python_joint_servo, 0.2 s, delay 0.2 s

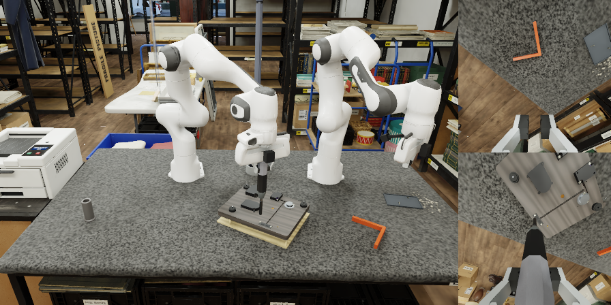R joints -8 10 48 115 -9 56 19, 522 -4 302, 3 2 -100, -42 91 0, 32. L joints -56 -14 37 131 10 61 21, 520 500 331, 0 0 -100, -71 71 0, 13. Camera 1585 -92 879, -90 -3 -44, -3 100 0
right.servo_j([-0.142, 0.166, 0.834, 2.012, -0.160, 0.986, 0.331])
right.gripper.move(0.032)
left.servo_j([-0.970, -0.243, 0.643, 2.288, 0.169, 1.062, 0.364])
left.gripper.move(0.013)

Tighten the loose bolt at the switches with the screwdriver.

right.servo_j([-0.133, 0.186, 0.825, 2.036, -0.181, 0.949, 0.347])
right.gripper.move(0.022)
